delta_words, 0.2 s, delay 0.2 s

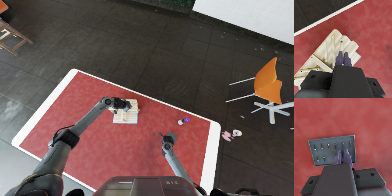R 197 1027 -58, 18 98 -12, -57 0 -82, 10. L -155 871 255, 31 94 17, 50 0 -86, 6. Base. Head 0 69. Camera 1050, 0 93 36, 100 0 0

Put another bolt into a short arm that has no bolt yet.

R down 3 open 1 L down 4 close 6 B500500500 E501500
